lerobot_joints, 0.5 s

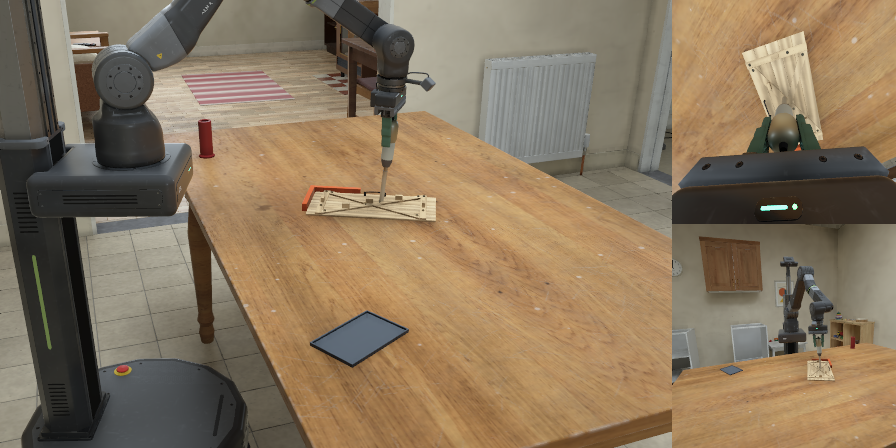R joints -18 54 70 4 57 36, 634 131 940, -2 6 -100, -35 -93 -5, 34. Torso joints 538. Base. Camera 452 -1508 1420, 3 92 -39, 100 -3 0
{"j1.pos": -17.8, "j2.pos": 54.1, "j3.pos": 69.9, "j4.pos": 4.2, "j5.pos": 56.7, "j6.pos": 36.2, "grip.pos": 31, "t1.pos": 537.6, "forward.pos": 0.0, "left.pos": 0.0, "turn_left.pos": 0.0}

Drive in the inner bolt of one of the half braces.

{"j1.pos": -17.9, "j2.pos": 54.4, "j3.pos": 70.4, "j4.pos": 4.5, "j5.pos": 56.0, "j6.pos": 35.9, "grip.pos": 1, "t1.pos": 537.2, "forward.pos": -0.1, "left.pos": -0.1, "turn_left.pos": 0.0}
